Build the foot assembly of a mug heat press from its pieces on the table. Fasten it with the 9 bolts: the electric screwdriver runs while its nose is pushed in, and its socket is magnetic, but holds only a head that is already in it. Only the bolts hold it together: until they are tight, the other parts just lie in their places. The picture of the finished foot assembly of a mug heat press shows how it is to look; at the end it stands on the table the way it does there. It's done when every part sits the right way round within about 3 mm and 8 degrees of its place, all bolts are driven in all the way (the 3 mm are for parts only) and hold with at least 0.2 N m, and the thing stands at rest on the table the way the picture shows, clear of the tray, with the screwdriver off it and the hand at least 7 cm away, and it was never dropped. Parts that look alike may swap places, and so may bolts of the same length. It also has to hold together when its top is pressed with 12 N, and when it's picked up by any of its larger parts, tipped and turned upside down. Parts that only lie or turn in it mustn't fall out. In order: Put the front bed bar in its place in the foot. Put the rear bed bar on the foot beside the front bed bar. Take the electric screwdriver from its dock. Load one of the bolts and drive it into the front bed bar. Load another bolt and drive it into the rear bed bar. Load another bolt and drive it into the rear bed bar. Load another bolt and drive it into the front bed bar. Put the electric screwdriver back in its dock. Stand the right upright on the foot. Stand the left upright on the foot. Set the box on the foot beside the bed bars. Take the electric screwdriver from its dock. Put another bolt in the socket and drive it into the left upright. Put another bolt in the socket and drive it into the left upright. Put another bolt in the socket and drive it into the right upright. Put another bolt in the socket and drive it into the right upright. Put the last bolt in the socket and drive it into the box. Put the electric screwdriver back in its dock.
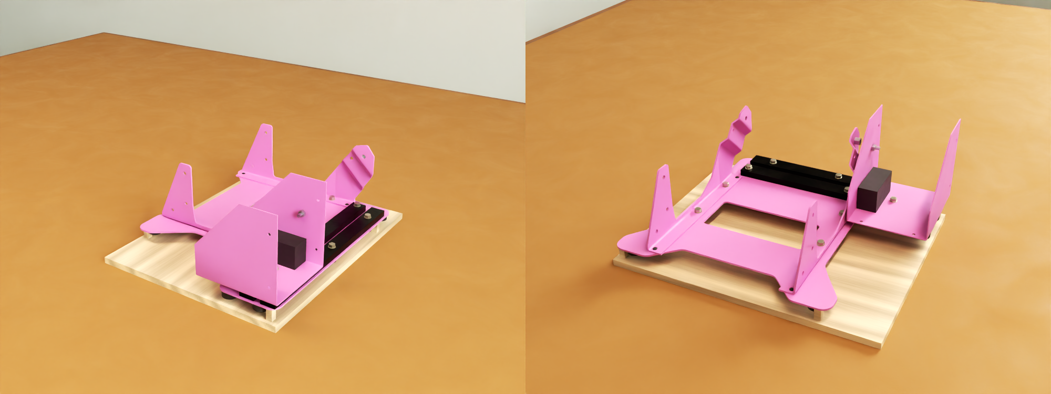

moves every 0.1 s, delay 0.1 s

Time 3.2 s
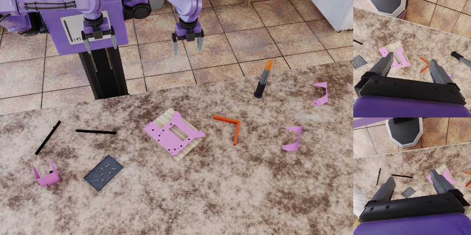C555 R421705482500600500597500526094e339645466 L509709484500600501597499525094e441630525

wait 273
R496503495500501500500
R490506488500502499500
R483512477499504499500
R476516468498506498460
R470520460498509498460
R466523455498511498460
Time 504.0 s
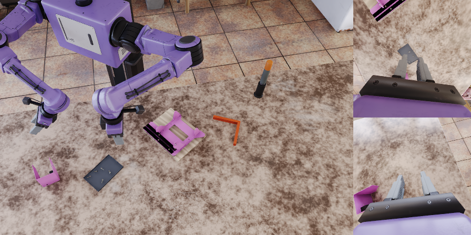C555 R351761417433572485477499597044e325691467 L457724388500600499517499401028e517672453

L501499501 B501498590
R499500500 L499499500 B501498589
R497500501 L496499500 B501498587
R496500501 L495499498500501500500 B501498585
R495500501 L494500497 B501498582
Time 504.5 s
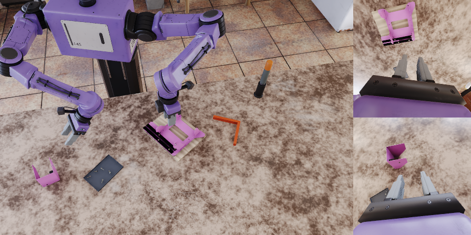C555 R386761406440572466451499587044e344691448 L495723408501600499544499410028e533672482

R493500501500501500500 L494500496500502500500 B502498579
R492500501500502500500 L493500495 B502498575
R490500500 L492500493500502500500 B502498571
R489500500500503499500 L491500491500502500500 B501498567
R488500499 L490499490499503500500 B501498561
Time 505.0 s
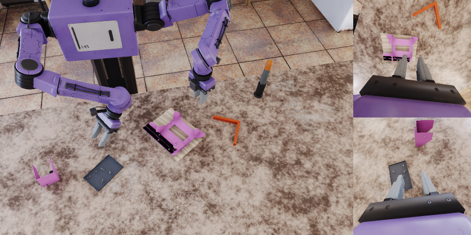C555 R420761404452572451428499570044e370691431 L525723436501600500567499425028e541669521

R487500499500503500500 L490499489 B501498556
R485500498500503500500 L489499487499503500500 B502497550
R485500497500504500500 L490500485500503500500 B502497545
R485500497500504500500 L490500484500504500500 B501497539
R485500496500504500500 L490500484500504500500 B500497533
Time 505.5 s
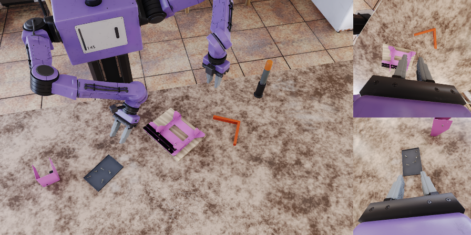C555 R437761407459573445420500560044e382690426 L537723452501600499576499435028e540666536

R484499497500504500500 L489500484500504500500 B500497525
R482499496500504500500 L488499482500504500500 B501497518
R481500495500504500500 L488500481500504500500 B501497512
R481501494500504500500 L488500480500504500500
R483500495500504500500 L490500482500504500500
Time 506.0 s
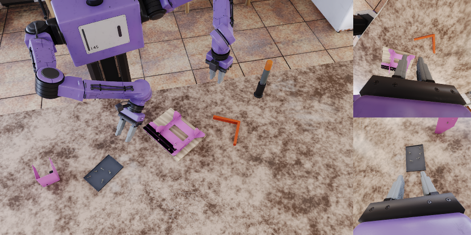C555 R440761408461573444418500557044e386690421 L539723456501600500578499437028e538662539

R485499497 L491499486
R489499498500503500500 L492499489499503500500
R493500499
R496500499 L497500496
hold
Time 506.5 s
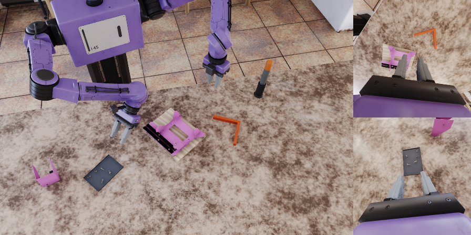C555 R436761406459573445420500561044e383689420 L536723451501600499575499434028e537661534

R499500500
L500500500
hold
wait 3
B500500500
hold
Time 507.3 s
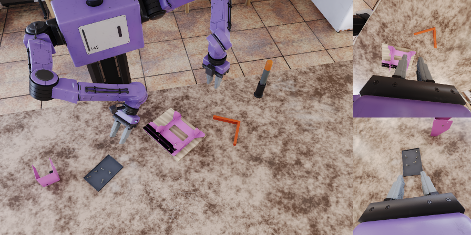C555 R435761406458573445421500561044e382689420 L536723450501600499575499434028e537661534

hold
hold
hold
hold
hold
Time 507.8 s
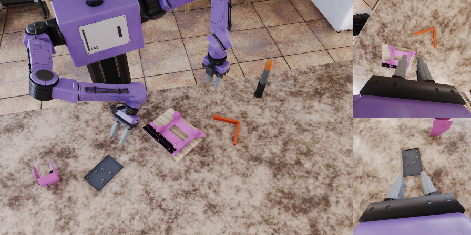C555 R435761406458573445421500561044e383689420 L536723450501600499575499434028e537661534

hold
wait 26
R498500500
R491500499499498500500
R480501497498496500500
R467501493496492500500
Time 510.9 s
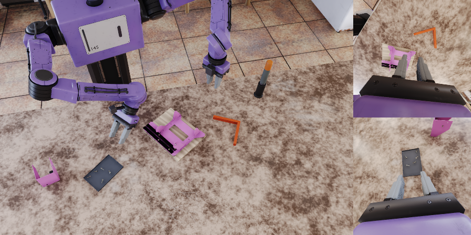C555 R433761406459572444420500559044e380689419 L536723450501600499575499434028e537661534

R456501490494489500500
R447501487492485501500
R441501486491482501500
R439501486489479501500
R439501487488477501500
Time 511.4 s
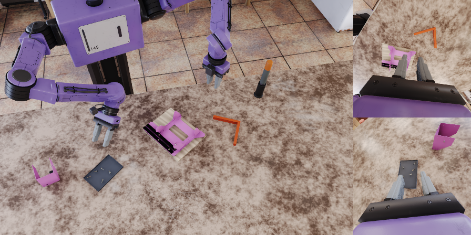C555 R416761401470566432410505544044e365686417 L536723450501600499575499434028e537661534

R438502489487476502500
R438502490487475502500
R438501490487474502500
R440500491487474501500
R448499493488476501500
